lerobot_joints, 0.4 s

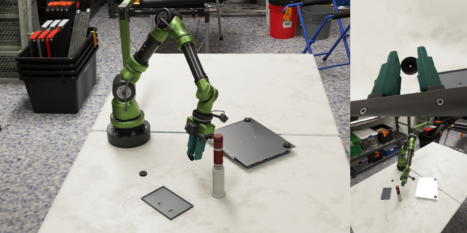R joints -11 31 -51 115 -3 58 74, 277 -227 75, -20 -15 -97, 70 -71 -3, 26. Camera 422 -1718 1019, -12 87 -47, 99 11 -4
{"j1.pos": -10.9, "j2.pos": 31.4, "j3.pos": -51.0, "j4.pos": 114.9, "j5.pos": -2.7, "j6.pos": 57.6, "j7.pos": 74.2, "grip.pos": 28}

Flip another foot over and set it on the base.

{"j1.pos": -3.7, "j2.pos": 19.9, "j3.pos": -46.8, "j4.pos": 115.9, "j5.pos": 2.9, "j6.pos": 65.0, "j7.pos": 61.2, "grip.pos": 24}
